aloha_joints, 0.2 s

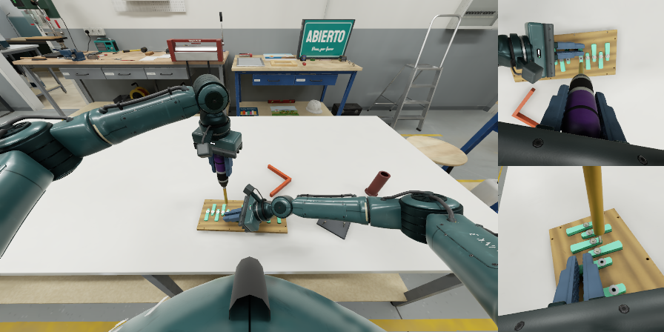R joints 61 27 -100 89 107 -12 131, 440 75 33, 15 85 -51, 99 -17 0, 7. L joints 87 26 -79 96 87 -100 49, 466 77 234, 2 0 -100, 34 94 1, 32. Torso joints 389. Base. Head 0 42. Camera 113 0 564, 74 0 -67, 0 -100 0
[1.512, 0.454, -1.380, 1.668, 1.522, -1.737, 0.855, 0.29, 1.061, 0.469, -1.745, 1.548, 1.862, -0.216, 2.287, 0.07, 0.389, 0.000, 0.000, 0.000, 0.003, 0.733]

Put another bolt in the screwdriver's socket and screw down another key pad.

[1.471, 0.463, -1.393, 1.674, 1.490, -1.704, 0.979, 0.00, 1.050, 0.466, -1.738, 1.539, 1.865, -0.221, 2.275, 0.08, 0.389, 0.000, 0.000, 0.000, 0.003, 0.733]
